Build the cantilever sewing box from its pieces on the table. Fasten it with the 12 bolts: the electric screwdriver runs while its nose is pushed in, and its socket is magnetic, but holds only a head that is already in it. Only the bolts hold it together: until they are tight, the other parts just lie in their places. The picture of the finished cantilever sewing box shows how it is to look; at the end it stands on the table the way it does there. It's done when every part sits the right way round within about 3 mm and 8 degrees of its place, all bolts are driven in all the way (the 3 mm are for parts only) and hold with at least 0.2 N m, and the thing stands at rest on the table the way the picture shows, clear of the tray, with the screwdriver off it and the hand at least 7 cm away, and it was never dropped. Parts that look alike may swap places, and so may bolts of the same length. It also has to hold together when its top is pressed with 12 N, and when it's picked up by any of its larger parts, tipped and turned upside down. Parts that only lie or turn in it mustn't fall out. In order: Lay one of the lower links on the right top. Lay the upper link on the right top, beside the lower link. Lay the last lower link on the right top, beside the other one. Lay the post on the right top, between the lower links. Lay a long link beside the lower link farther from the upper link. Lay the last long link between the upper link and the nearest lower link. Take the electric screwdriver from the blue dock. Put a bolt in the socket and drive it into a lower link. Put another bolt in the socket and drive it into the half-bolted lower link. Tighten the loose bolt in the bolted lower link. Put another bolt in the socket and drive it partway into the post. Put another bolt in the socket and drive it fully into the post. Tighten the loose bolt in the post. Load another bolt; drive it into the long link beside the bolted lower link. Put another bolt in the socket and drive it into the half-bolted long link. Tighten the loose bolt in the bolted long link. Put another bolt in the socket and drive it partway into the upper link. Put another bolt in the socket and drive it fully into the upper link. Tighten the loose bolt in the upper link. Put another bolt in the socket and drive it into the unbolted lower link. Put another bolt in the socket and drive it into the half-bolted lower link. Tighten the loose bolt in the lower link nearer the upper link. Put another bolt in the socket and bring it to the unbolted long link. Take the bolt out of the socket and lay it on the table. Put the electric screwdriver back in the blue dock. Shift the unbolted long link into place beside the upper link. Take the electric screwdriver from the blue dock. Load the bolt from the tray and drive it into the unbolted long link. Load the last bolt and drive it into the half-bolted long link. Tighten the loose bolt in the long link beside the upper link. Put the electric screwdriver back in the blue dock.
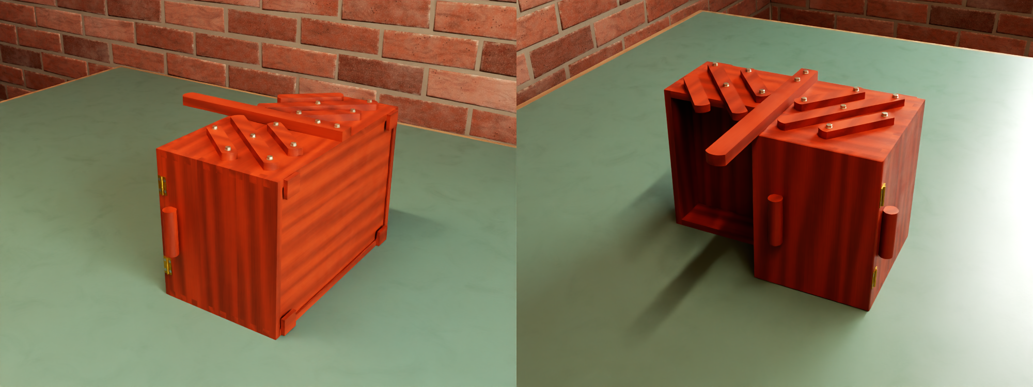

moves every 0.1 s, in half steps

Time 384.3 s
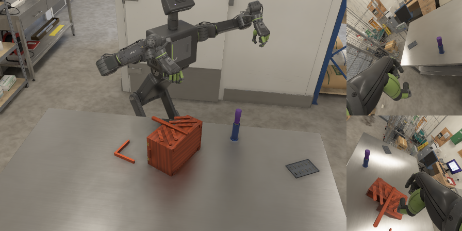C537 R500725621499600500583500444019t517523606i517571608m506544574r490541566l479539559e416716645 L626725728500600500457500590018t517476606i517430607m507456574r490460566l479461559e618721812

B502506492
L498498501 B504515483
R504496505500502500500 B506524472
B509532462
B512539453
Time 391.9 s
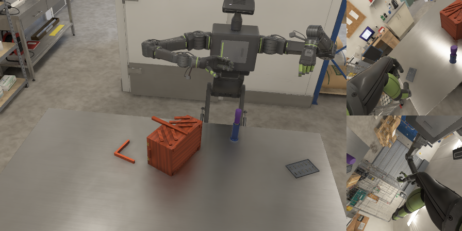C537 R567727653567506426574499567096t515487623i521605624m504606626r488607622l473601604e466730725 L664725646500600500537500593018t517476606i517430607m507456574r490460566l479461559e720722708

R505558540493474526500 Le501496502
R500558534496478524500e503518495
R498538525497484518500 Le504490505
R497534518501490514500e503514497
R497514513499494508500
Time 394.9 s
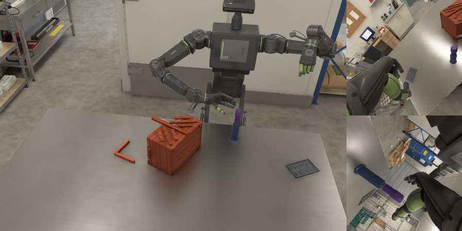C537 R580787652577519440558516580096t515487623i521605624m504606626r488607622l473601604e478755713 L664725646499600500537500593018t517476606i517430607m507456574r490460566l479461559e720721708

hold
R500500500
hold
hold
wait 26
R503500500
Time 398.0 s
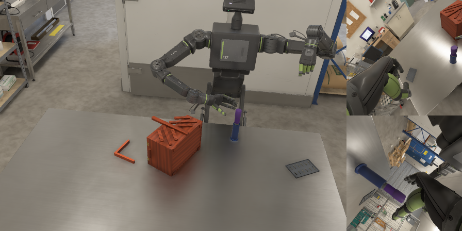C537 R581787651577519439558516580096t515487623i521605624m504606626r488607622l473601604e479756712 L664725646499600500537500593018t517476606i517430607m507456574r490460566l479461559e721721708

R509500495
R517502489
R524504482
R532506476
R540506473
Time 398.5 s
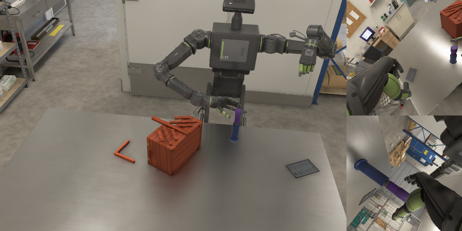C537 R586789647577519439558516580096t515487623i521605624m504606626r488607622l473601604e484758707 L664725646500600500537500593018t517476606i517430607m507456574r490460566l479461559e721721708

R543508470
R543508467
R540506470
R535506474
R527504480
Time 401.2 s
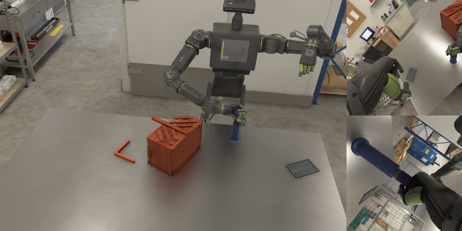C537 R602792635577519439558517580000t534559605i521536574m506537575r490533570l478537556e499761696 L665725646499600500537500593018t517476606i517430607m507456574r490460566l479461559e720721708

Rt501503498i500508486m500503487r500507487l500501497
Rt500502498i500509485m500504486r499508486l500501498
R494498502t499503498m500505486
R498496501m500506485r499509485l500501499
R503490500i499509485m500507485r499510484
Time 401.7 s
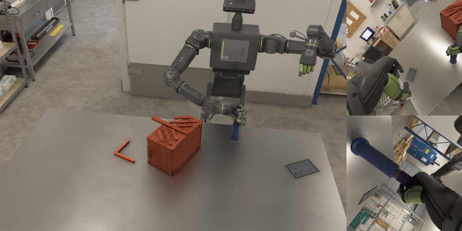C537 R602792635577519439558516579000t535561604i520536573m506536573r490533569l478538553e499761696 L665725646499600500537500593018t517476606i517430607m507456574r490460566l479461559e720721708

R508476501m500507484
R511456501i499509484r499510484l501500500
R508430501m500507484
R503412503r500510483l501500501e486446483
R500406503
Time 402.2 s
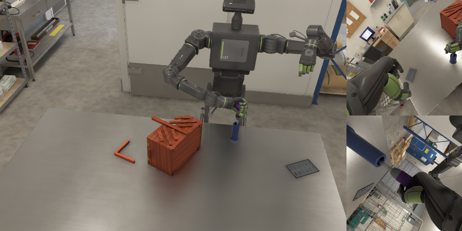C537 R604779635577520439558517579000t535561604i519534571m506535571r490532567l478538553e497753693 L664725646499600500537500593018t517476606i517430607m507456574r490460566l479461559e720721708

R497404503
R494402505r500511483l501500501
R489396509
R484394516l501500502
R478396518
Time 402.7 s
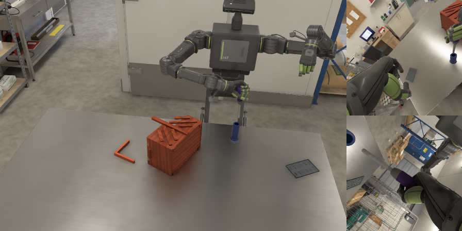C537 R602753636577519439558517579000t535561604i519534571m506534571r491531566l478538554e493737692 L665725646499600500537500593018t517476606i517430607m507456574r490460566l479461559e720721708

R478404518
R482418515i500510486
R488440510e492462506
R491460508
R497480505
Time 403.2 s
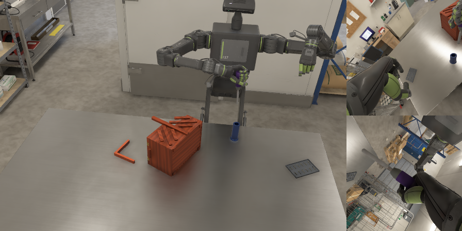C537 R598734639577519439558517579000t535561604i519534571m506534571r491531566l478538555e489726694 L664725646499600500537501593018t517476606i517430607m507456574r490460566l479461559e721721708

R498494504
Rm499508485r499511483l500500501
hold
hold
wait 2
Rl501500500
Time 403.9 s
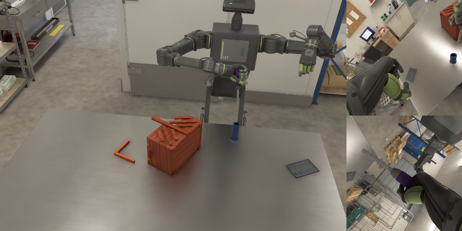C537 R598733640577519439558516579000t535561604i519534571m505534570r491531566l478538555e489726694 L664725646499600500537500593018t517476606i517430607m507456574r490460566l479461559e721721708

hold
hold
Rm500509485
hold
Rr500511484
Rm500509486l501500500
hold
hold
hold
hold
hold
hold
Rr499512485
hold
Ri501510487
hold
hold
hold
hold
hold
hold
Ri500510487
hold
hold
hold
Rm500509487
hold
hold
hold
hold
hold
hold
Ri499511487
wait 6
Ri500511487
hold
hold
Rm500509486 B501500499
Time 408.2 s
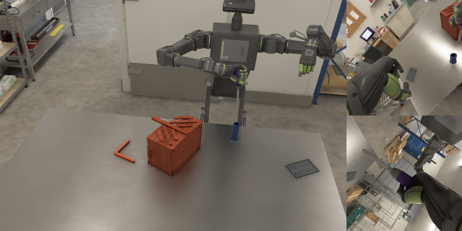C537 R598733640577519439558516579000t535561604i519534571m506534571r491531566l478537555e489726694 L664725646499600500537500593018t517476606i517430607m507456574r490460566l479461559e721721708

Rl501501500 B508496491
Ri501510487 B521490476
B532484463
B537482457
B533484462
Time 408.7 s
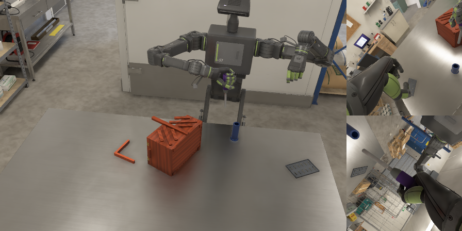C537 R579733629571519432566516573000t535561604i520534571m506534571r491531566l478538554e476726694 L646725629499600500546501589018t517476606i517430607m507456574r490460566l479461559e707721685

B524489473
hold
hold
Rl501500500
hold
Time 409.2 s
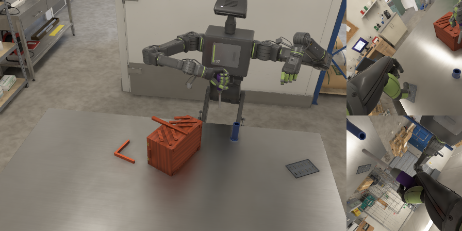C537 R571732627568519429569517570000t535561604i520534571m506534571r491531566l478538554e469725694 L638724623499600499550501587018t517476606i517430607m507456574r490460566l479461559e701721676

hold
hold
hold
hold
Rr500511484
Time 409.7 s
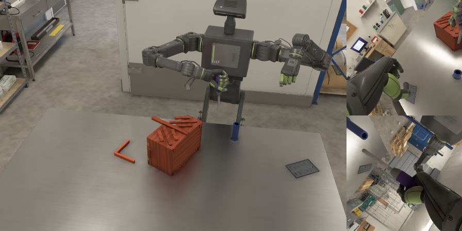C537 R570734624568519429569516570000t535561604i520534571m506534571r491531566l479538554e470726694 L636725620500600500550500586018t517476606i517430607m507456574r490460566l479461559e701721675

hold
hold
Rl501500500
Ri500511487
hold
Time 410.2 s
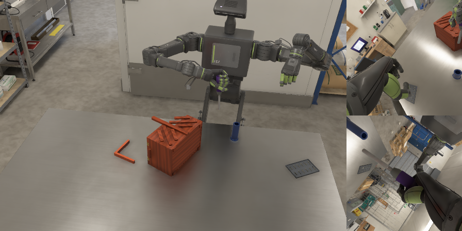C537 R570733624568519429569516570000t535561604i520534571m506534571r491531566l479538554e470726694 L636725621499600500550500586018t517476606i517430607m507456574r490460566l479461559e701721675

hold
R489496506501502502500
R475496510501504502500
R457496514501508502500
R442496517503510503500
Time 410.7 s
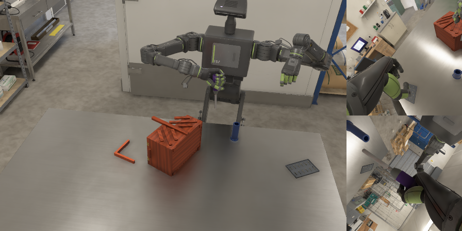C537 R565733626565520427571517568000t535561604i520534571m506534571r491531566l479538554e466725697 L637725621499600500550500586018t517476606i517430607m507456574r490460566l479461559e701721675

R425494523504512505500
R415492526504514505500m499508486
R414492527502516506500
R411494527502516506500
R412494526504514505500
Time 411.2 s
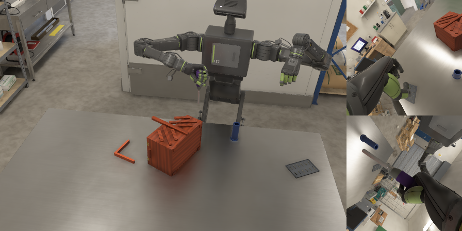C537 R540732632553524419580518557000t535561604i519534571m505534571r491531566l479538554e456724716 L636725621499600500550500586018t517476606i517430607m507456574r490460566l479461559e701721675

R411494524504516505500
R417494522504516505500r499511485
R427494521503512503500
R443494519503510503500
R459494513503508503500
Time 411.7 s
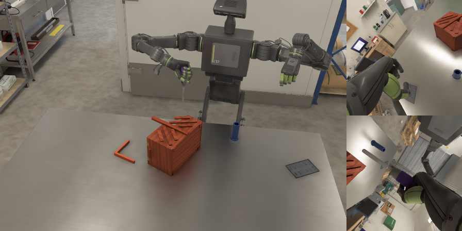C537 R521732637542527413586520548000t535561604i519534571m505534571r491531566l479538554e451724732 L636725621500600500550500586018t517476606i517430607m507456574r490460566l479461559e701721675

R478494508
Rm500509486
hold
hold
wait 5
L504506499
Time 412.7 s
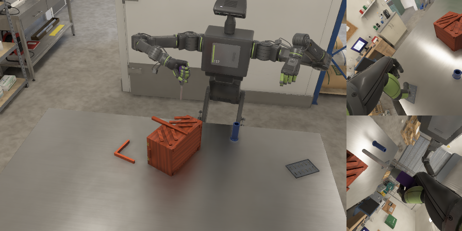C537 R519731638541528413586520547000t535561604i519534571m505534571r491531566l479538554e450724734 L636725621500600500550500586018t517476606i517430607m507456574r490460566l479461559e701721675

L511518494501498502500
L521534488t500498500i500502500
L532550479501496504500t500496499i500504499m500500497r500500497l500500498
Rm501509486 L540566473501494507500t500494498i501505498l500500497
L547578469501494507500t501494498i501505498m500500497r500500497l501500497
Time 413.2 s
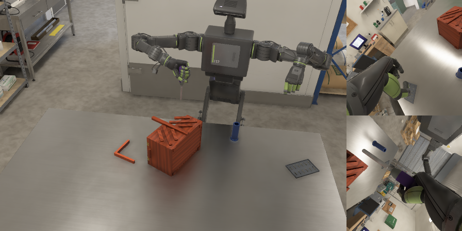C537 R519731638541528413586520547000t535561604i519534571m505534571r491531566l479538554e450724734 L641734617497600501548500588015t517474606i517432607m507456572r490459565l479461558e705724682

L551584468502494506500i500503499m500500497r500500497l501499497
L552588465504492507500t500497500i500503500m500500497r500500497
L550586466502492509500t500498500m500500497r500500497l500500498
L552586465501492507500t500498500i500503500m500500497r500500497l500500498
Rm500509486 L552584465501494507500m500500497l500500498
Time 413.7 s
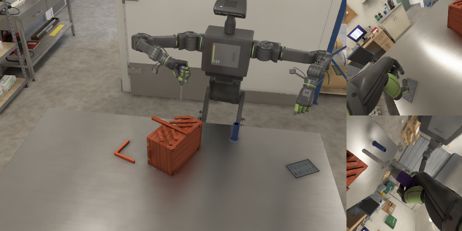C537 R519731638541528413586520547000t535561604i519534571m506534571r491531566l479538554e450724734 L655758607490599504542501591006t517468605i518437606m507456568r490460560l480460554e709727690

L551584468502494506500t500503502i500498502m499500506r500500505l500500504
L553586467502492506500t500502502i500498502m500501508r500500507l500501506
L552586465501492507500
Rm499509486 L552588465501494507500t500499500i500501500
L552588465502494506500t500496498i500504498m500500498r500500499l500499499
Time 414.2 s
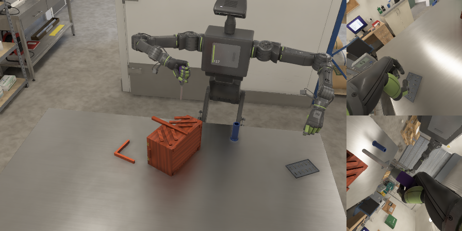C537 R519731638541528413586520547000t535561604i519534571m506534571r491531566l479538554e450724734 L670784596483598506536501593007t518469606i518437608m507457574r490460566l479461559e708730688

L550586466502492506500t500494498i500505498m500500497r500500497l500500497
L550586466502492506500t501494498i501505498m500500497
L550584466501492507500t500497499m500500497r500500497l500500497e472532453
L549584465501492507500t500498499i500503499m500500497r500500497
L547578466501494504500t500499500i500501500m500500497l501499498
